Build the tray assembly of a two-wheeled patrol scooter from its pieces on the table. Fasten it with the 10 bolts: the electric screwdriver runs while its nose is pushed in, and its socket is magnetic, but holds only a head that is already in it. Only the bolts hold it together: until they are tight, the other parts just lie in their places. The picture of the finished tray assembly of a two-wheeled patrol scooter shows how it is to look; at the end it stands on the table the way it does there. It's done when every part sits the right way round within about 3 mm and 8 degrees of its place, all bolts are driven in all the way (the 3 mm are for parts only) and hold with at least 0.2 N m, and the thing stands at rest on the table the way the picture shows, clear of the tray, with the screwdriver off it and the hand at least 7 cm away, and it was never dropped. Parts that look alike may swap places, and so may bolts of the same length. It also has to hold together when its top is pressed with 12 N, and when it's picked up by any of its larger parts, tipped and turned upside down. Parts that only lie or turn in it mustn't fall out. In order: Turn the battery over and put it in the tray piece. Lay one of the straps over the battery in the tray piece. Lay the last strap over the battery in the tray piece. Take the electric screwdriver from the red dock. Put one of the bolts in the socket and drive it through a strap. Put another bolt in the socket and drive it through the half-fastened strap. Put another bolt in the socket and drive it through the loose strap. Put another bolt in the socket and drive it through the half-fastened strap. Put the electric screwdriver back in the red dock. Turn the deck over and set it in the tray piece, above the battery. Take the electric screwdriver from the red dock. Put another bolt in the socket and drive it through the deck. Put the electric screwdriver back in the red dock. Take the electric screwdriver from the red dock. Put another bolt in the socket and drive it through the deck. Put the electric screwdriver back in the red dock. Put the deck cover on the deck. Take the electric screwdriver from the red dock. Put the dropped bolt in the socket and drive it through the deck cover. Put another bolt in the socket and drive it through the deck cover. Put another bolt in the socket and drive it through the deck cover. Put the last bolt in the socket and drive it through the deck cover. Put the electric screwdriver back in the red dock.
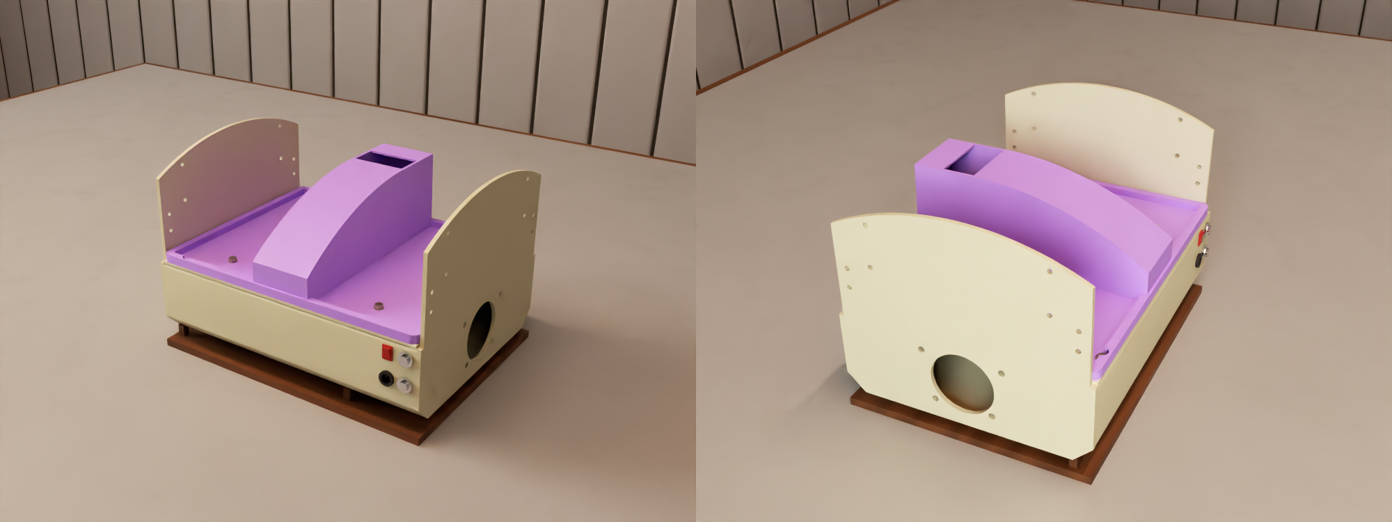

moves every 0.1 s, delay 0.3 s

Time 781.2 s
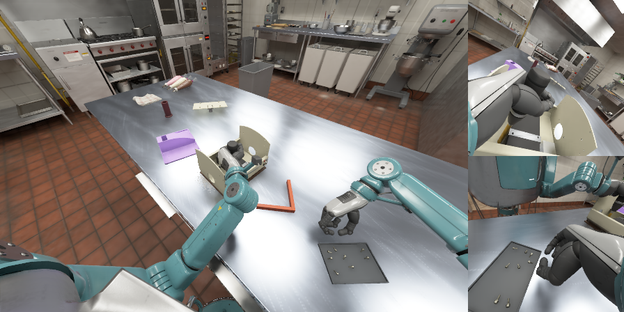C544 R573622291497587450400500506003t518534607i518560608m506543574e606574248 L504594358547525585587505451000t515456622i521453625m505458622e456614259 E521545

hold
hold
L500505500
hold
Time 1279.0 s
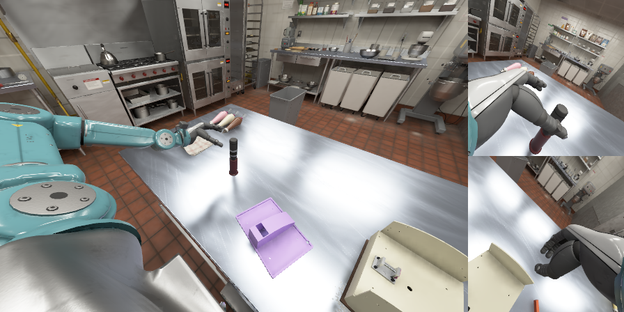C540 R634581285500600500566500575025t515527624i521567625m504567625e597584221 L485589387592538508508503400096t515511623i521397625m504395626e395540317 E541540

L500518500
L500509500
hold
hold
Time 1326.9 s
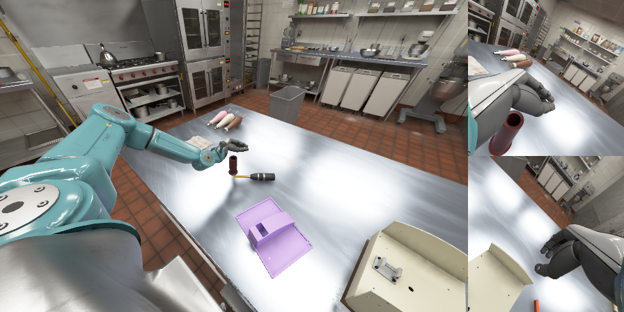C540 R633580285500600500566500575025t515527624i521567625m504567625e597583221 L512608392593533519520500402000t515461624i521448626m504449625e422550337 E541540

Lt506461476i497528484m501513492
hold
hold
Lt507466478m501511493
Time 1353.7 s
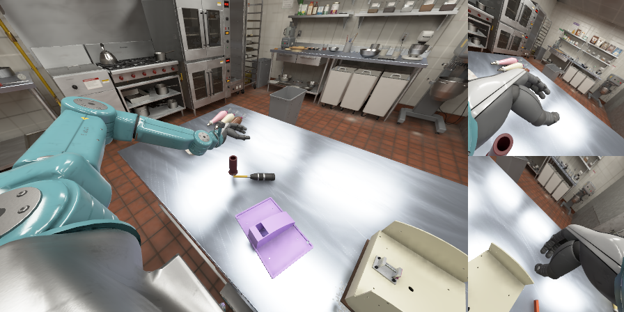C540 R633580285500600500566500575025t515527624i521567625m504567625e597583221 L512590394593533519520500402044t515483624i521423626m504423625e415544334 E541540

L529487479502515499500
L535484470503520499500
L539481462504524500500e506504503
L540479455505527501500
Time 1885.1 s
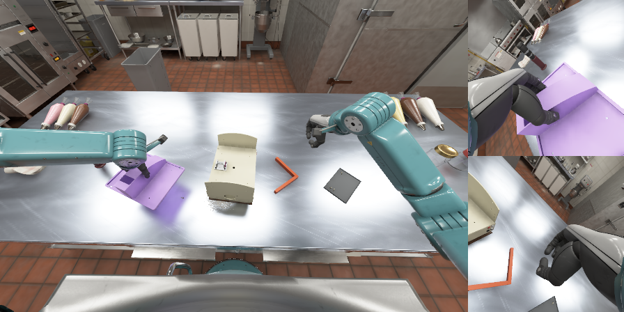C552 R565600344500600500502500600003t518534606i518560608m506544574e607582268 L418614324500600500591500459038t515481624i521429625m504428625e381540282 E501552

L528481503499513500500
L533490505500515500500
L536497506500517500500e519494517
L538500506500517500500
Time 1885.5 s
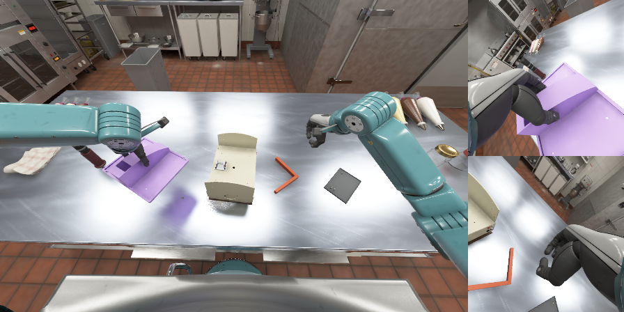C552 R565600344500600500502500600003t518534606i518560608m506544574e607582268 L426598325500600500585500447038t515481624i521429625m504428625e383532283 E501552

L538499507500517500500
L538499507500517500500
L538500507500517500500e521497514
Re500500500 L537500507500518499500
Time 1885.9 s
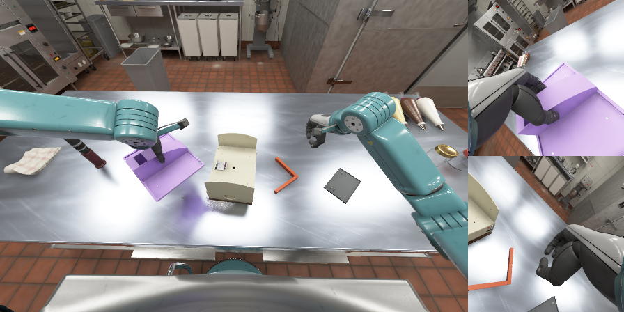C552 R565600344500600500502500600003t518534606i518560608m506544574e607582268 L441596327499600500570501429038t515481624i521429625m504428625e391530291 E501552

L537500507500518499500e520497512
L537501506500517500500
L538499506501517500500
L538499505501517499500
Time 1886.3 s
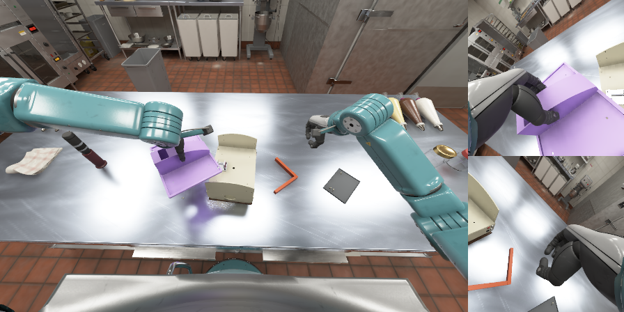C552 R565601345500600500502500600003t518534606i518560608m506544574e607583268 L457596331499600500549501413038t515481624i521429625m504428625e400531297 E501552

L538498506500517499500
L537498508500518500500e521497507
L536498509500518500500
L536498507500517499500
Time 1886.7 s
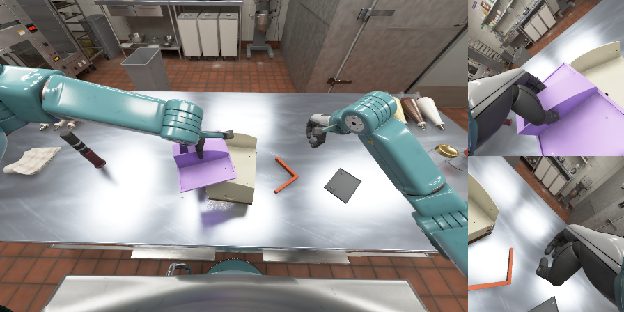C552 R565599344500600500502500600003t518534606i518560608m506544574e607582268 L471595332499600501529501404038t515481624i521429625m504428625e409529302 E501552

L535500505500516499500
L526503505501512499500
L516506504501507500500e510501503
L507505502500503500500
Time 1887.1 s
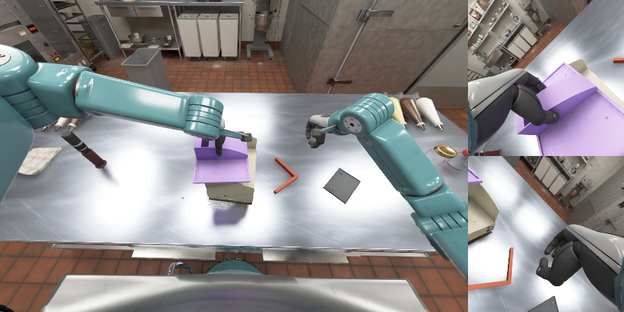C552 R565601344500600500502500600003t518534606i518560608m506544574e607583268 L489596336499600500500500400038t515481624i521429625m504428625e418530305 E501552

hold
hold
hold
hold
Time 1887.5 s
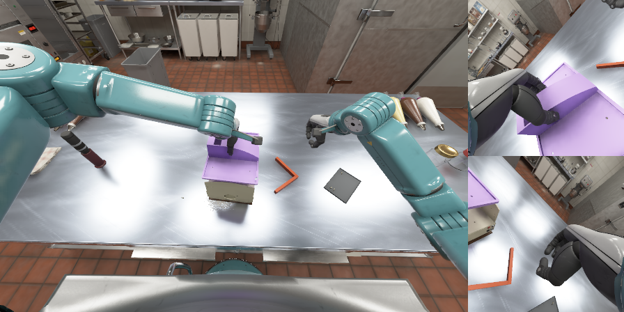C552 R565600344500600500502500600003t518534606i518560608m506544574e607582268 L498597337499600500487500401038t515481624i521429625m504428625e423530306 E501552

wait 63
Lt501476494
hold
hold
hold
hold
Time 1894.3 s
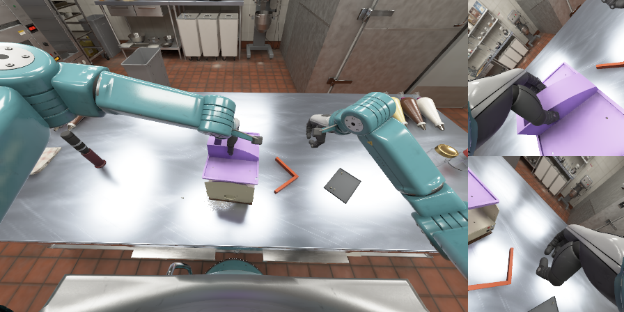C552 R565600344500600500502500600003t518534606i518560608m506544574e607582268 L498597337500600501487501401038t515481624i521429625m504428625e423530306 E501552

hold
hold
hold
hold
hold
hold
hold
Lt502476494
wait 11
Lt503476494
hold
hold
hold
hold
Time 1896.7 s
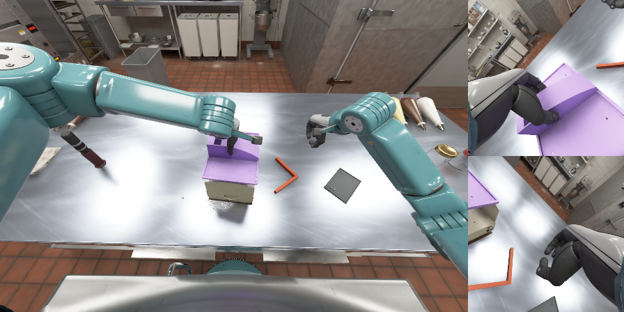C552 R565600344500600500502500600003t518534606i518560608m506544574e607582268 L498597337500600501487500401038t515481624i521429625m504428625e423530306 E501552

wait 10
Lt501476494
hold
hold
hold
hold
hold
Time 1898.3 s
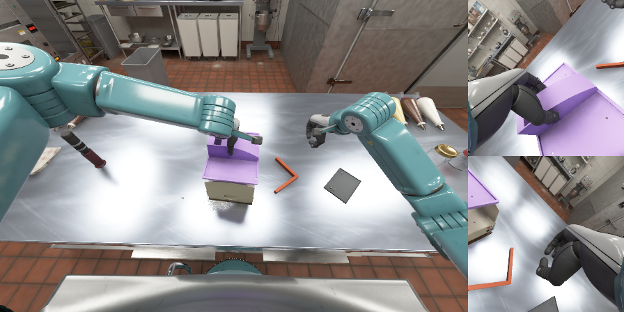C552 R565600344500600500502500600003t518534606i518560608m506544574e607582268 L498597337500600501487501401038t515481624i521429625m504428625e423530306 E501552

hold
hold
hold
hold
hold
hold
hold
hold
hold
hold
hold
hold
hold
hold
hold
hold
hold
hold
hold
hold
hold
hold
hold
hold
hold
hold
hold
hold
hold
hold
hold
Lt502476495
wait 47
Lt503476494
hold
hold
L500500501t502476494
L500504503497501500500
L500509505492501501500
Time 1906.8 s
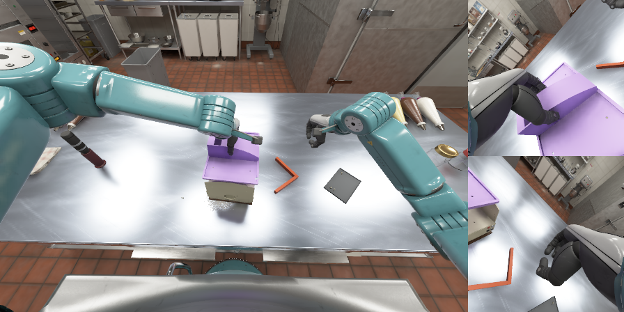C552 R565600344500600500502500600003t518534606i518560608m506544574e607582268 L498597337500600501487500401038t516481625i521429625m504428625e423530306 E501552

L501512507489500501500t501476494
L502513508488500501500
L502513508488500501500
L501513509488500501500
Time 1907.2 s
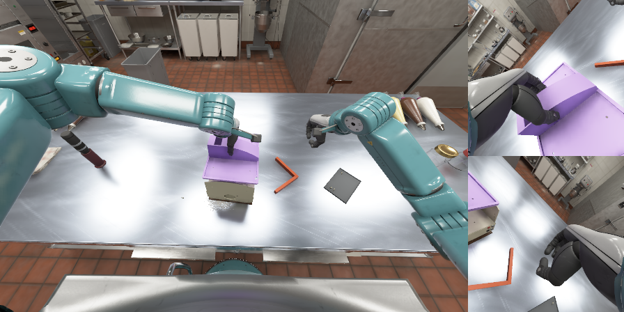C552 R565600344500600500502500600003t518534606i518560608m506544574e607582268 L498599338499600495486495401038t516481624i521429625m504428625e424531306 E501552

L500515509489500501500
L501516508491500501500
L501517505495500500500
L501517502
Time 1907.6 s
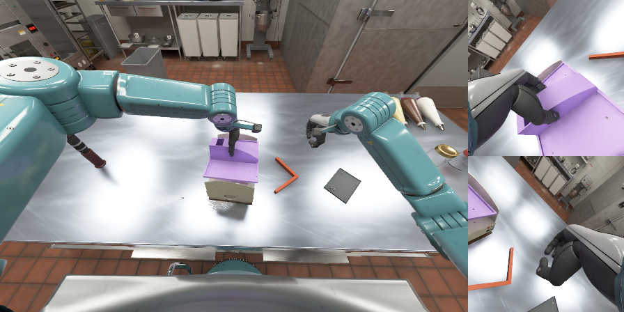C552 R565600344500600500502500600003t518534606i518560608m506544574e607582268 L498605341497597477487477404038t515481624i521429625m504428625e427535307 E501552

L499512499504500500500e500502500
L499505497507500499500
L499500495509500499500
L500499494509500499500
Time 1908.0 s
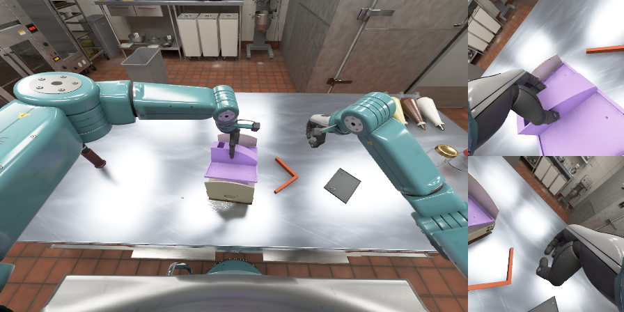C552 R565600344500600500502500600003t518534606i518560608m506544574e607582268 L498611343496595468487468406038t515481624i521429625m504428625e430541308 E501552

L499499495509500499500
L499499497509500498500
L499500497509500499500
L499500496507500499500
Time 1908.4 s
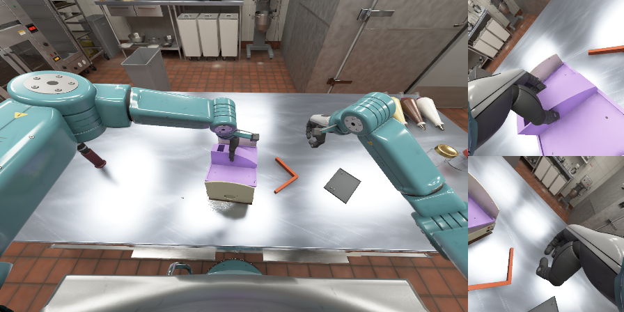C552 R565600344500600500502500600003t518534606i518560608m506544574e607582268 L498613342498598480486480403038t515481624i521429625m504428625e428540307 E501552

hold
L500500500501500500500
L500500500
hold
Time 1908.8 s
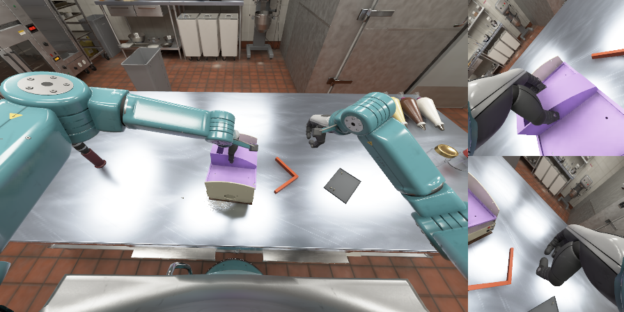C552 R565600344500600500502500600003t518534606i518560608m506544574e607582268 L498613341500600493486493401038t515481624i521429625m504428625e426540307 E501552

hold
hold
hold
hold
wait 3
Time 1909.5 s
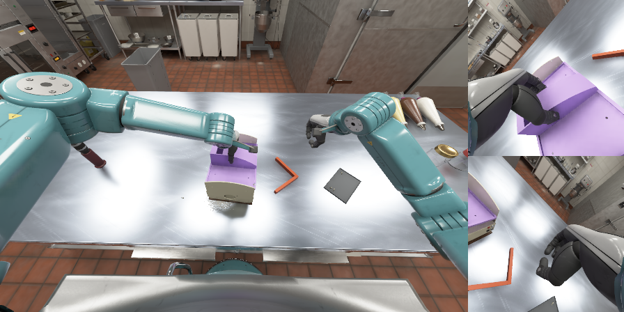C552 R565600344500600500502500600003t518534606i518560608m506544574e607582268 L498613341500600493486493401038t515481624i521429625m504428625e426540307 E501552

hold
hold
hold
hold
hold
hold
hold
Lt501476494
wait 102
L500500500
L500504499501500500500
L500509498503500500500
L500512498503500499500
L500513497503500499500e502506500
L499512497503500500500
L500510498503500500500
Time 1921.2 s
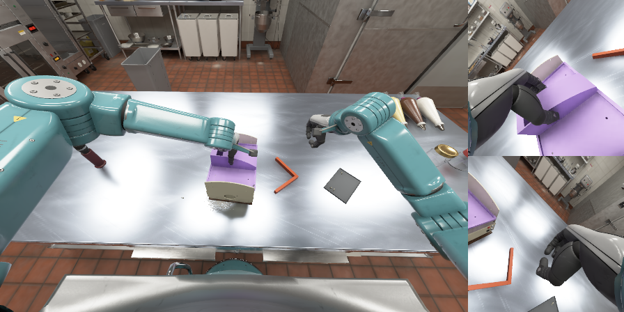C552 R565600344500600500502500600003t518534606i518560608m506544574e607582268 L498616340500600496486496401038t515481624i521429625m504428625e426541307 E501552

L500506499
L500502499t502476494
hold
hold
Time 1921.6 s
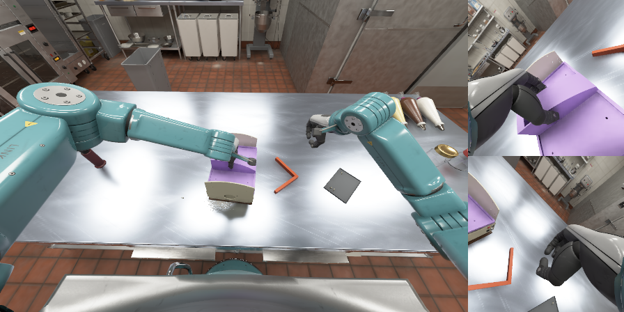C552 R565600344500600500502500600003t518534606i518560608m506544574e607582268 L498621340500600500486500401038t515481624i521429625m504428625e426544307 E501552

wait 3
L500500500
L499501501
L499502501
L499503501
L500503501
L500502501
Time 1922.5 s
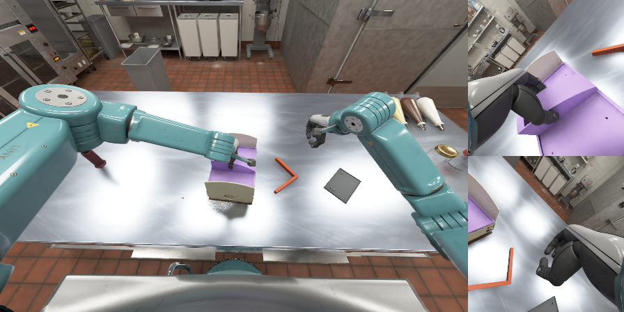C552 R565600344500600500502500600003t518534606i518560608m506544574e607582268 L497621340500600500486500401038t515481624i521428625m504428625e426545307 E501552

L500502500
L500503500
L500500500
Li500515496
hold
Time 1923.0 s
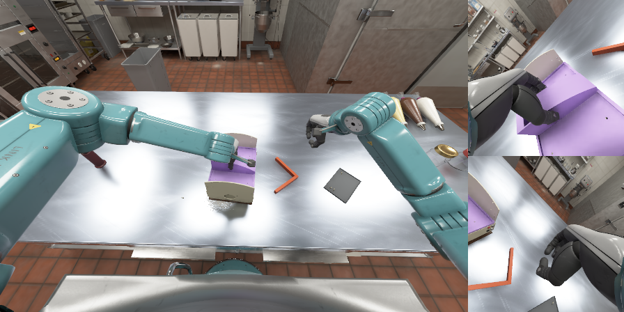C552 R565600344500600500502500600003t518534606i518560608m506544574e607582268 L497622340500600500486500401038t515481624i521429625m504428625e426546307 E501552

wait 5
L500500501
hold
L499500501
hold
L499501500
L500501499
hold
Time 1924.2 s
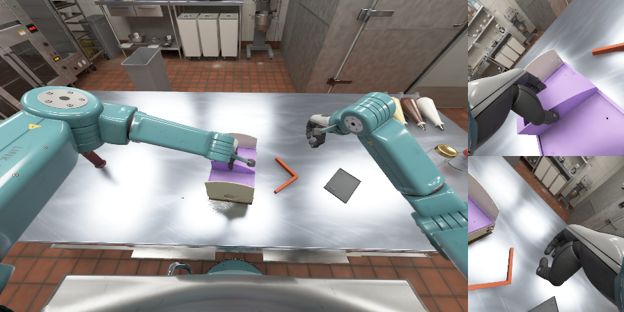C552 R565600344500600500502500600003t518534606i518560608m506544574e607582268 L497622340500600500486500401038t515481624i522429625m504428625e426546307 E501552

L501501499
L502501499
L502501500
hold
L501501501
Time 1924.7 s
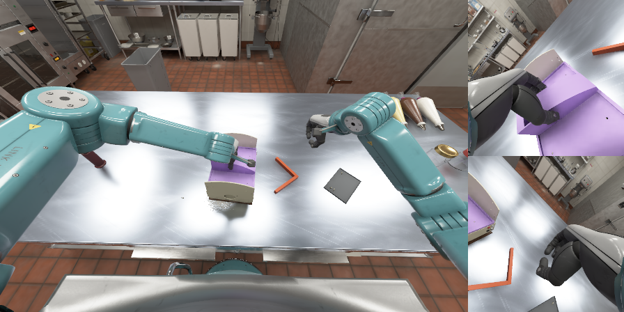C552 R565600344500600500502500600003t518534606i518560608m506544574e607582268 L497622340500600500486500401038t515481624i522429625m504428625e426546307 E501552

L501501502
L500500502
Lt502475494i499515497m500508498
L499500502
L499500501
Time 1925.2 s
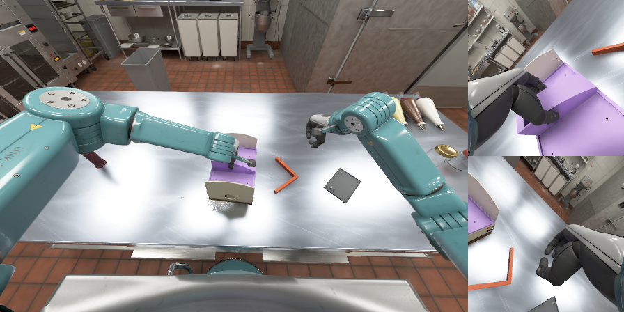C552 R565600344500600500502500600003t518534606i518560608m506544574e607582268 L498622340500600500486500401036t515481624i522430625m504429625e427546307 E501552

L499501500
L500501500i499514496
hold
Lt503475494
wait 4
Le483587473
hold
Lt504475494i500515496
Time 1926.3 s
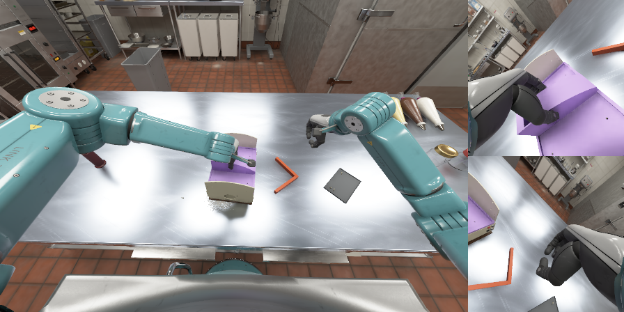C552 R565600344500600500502500600003t518534606i518560608m506544574e607582268 L498622340500600500486500401035t515480624i521431625m504429625e426546307 E501552

hold
hold
hold
hold
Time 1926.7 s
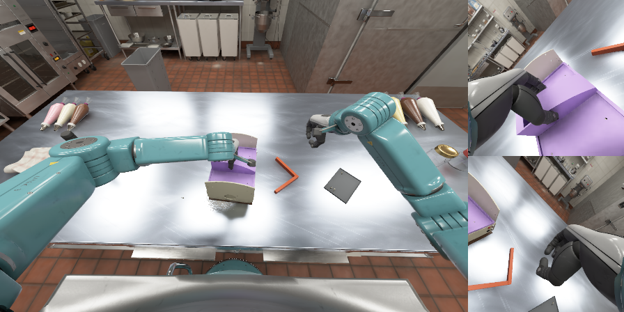C552 R565600344500600500502500600003t518534606i518560608m506544574e607582268 L498622340501600500486500401036t514480624i521430625m504429625e422568300 E501552

hold
hold
hold
Lt502475494
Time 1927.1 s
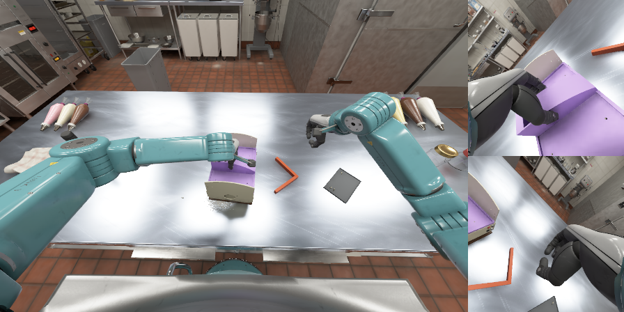C552 R565600344500600500502500600003t518534606i518560608m506544574e607582268 L498622340500600500486500401036t514480624i521430625m504429625e422568300 E501552

hold
hold
hold
hold
hold
hold
hold
hold
hold
hold
hold
Lt502475494
hold
hold
hold
hold
hold
Lt501475494
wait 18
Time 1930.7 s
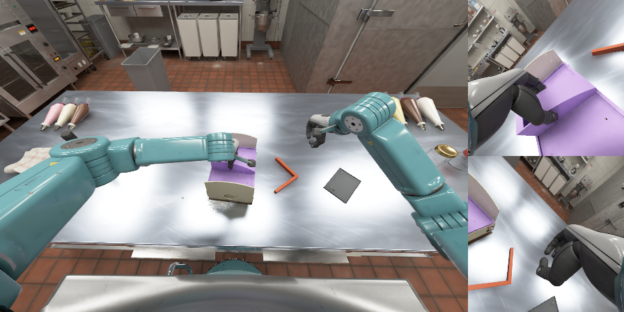C552 R565600344500600500502500600003t518534606i518560608m506544574e607582268 L498622340500600500486500401036t513481624i521430625m504429625e422568300 E501552

hold
hold
hold
hold
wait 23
